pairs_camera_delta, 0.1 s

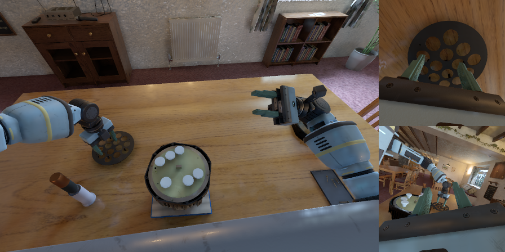R 195 -67 463, -96 -7 -28, 2 -98 21, 46. L -356 84 700, 0 66 75, 49 -66 57, 72. Base. Camera 629, 0 -66 -75

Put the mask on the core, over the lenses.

R: rotation rx=+0.0 ry=+0.2 rz=+0.0 | L: position x=+1 y=+2 z=+2
